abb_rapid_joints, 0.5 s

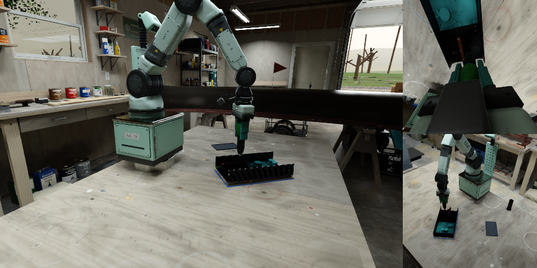R joints 4 32 15 119 -15 31 -18, 409 29 189, -1 0 -100, 63 -77 -1, 37. Camera 613 -800 418, -40 88 -26, 91 42 1
MoveAbsJ [4.4,31.9,15.4,119.0,-15.4,31.4,-17.6], vmax, fine, tool0;
g_MoveTo 36.6;

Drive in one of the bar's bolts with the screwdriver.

MoveAbsJ [2.9,31.8,13.6,119.3,-14.0,30.6,-18.8], vmax, fine, tool0;
g_MoveTo 0.9;
